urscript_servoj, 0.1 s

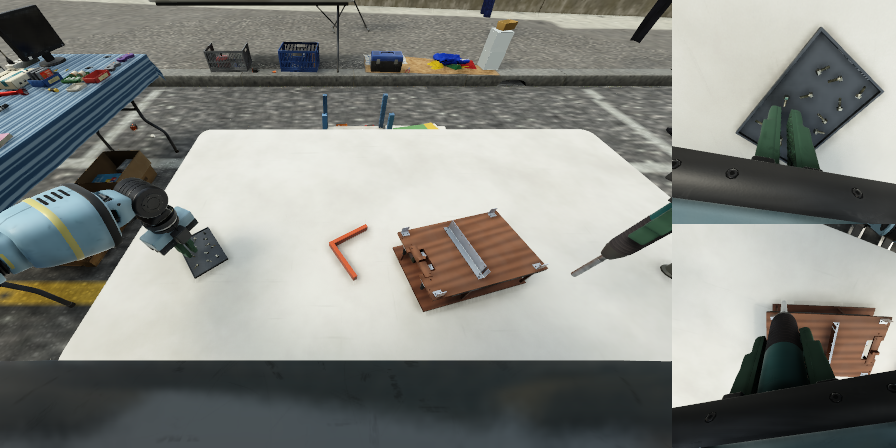R joints 86 85 -49 110 -86 106 -6, 384 -486 306, 0 0 -100, -50 86 0, 33. L joints 85 56 -85 82 78 -72 -87, 513 404 37, 0 0 -100, 91 -41 0, 8. Torso joints 455. Base. Camera 160 0 604, 62 0 -78, 0 -100 0
servoj([1.4967, 1.4801, -0.8540, 1.9131, -1.5060, 1.8496, -0.0981]) # right
rq_move(179) # right
servoj([1.4903, 0.9749, -1.4823, 1.4264, 1.3642, -1.2612, -1.5251]) # left
rq_move(235) # left
set_torso([0.455])
set_base([0.000, 0.000, 0.0000])

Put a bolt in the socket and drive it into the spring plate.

servoj([1.4983, 1.4794, -0.8525, 1.9124, -1.5044, 1.8525, -0.0995]) # right
rq_move(253) # right
servoj([1.4803, 0.9672, -1.4829, 1.4148, 1.3600, -1.2511, -1.5129]) # left
rq_move(234) # left
